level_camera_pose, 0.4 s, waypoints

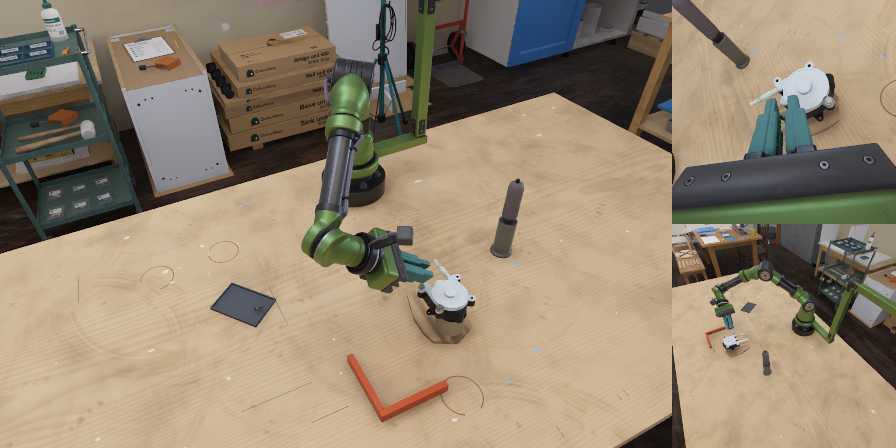R 126 635 607, 76 59 27, 16 24 -96, 11. Camera 783, -3 65 76, 100 4 0
R531659402576559527516524404011

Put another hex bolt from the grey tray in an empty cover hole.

R549661399585543530530506405000
